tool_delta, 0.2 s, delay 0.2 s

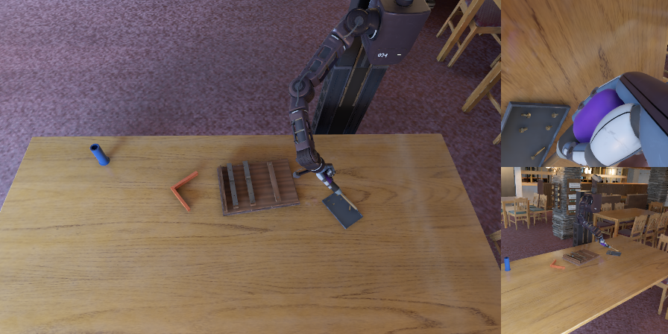R 341 1100 598, 58 57 -58, 28 53 80, 21, tips 13 21 104, 20 54 105, 6 57 104, -8 36 47, -18 35 43. Base. Camera 1180, 1 85 52, 100 -2 0

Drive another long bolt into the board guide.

R497500498500499501485t500517495i499495499m500488495r500499500l500499500 B500500500
